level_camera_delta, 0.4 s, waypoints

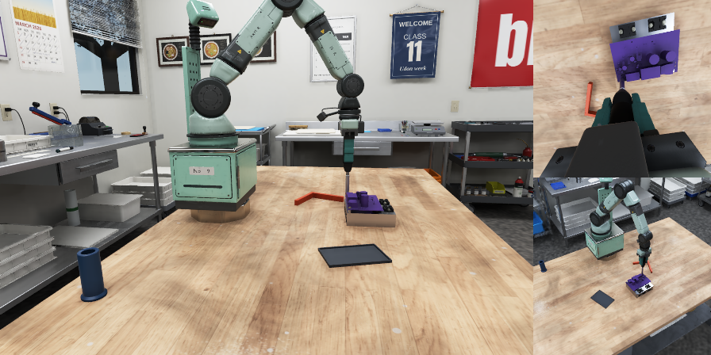R 261 190 1125, 1 100 0, -16 0 -99, 33. Camera 372, 0 22 98, 100 2 0

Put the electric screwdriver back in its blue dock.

R487460485500504500467
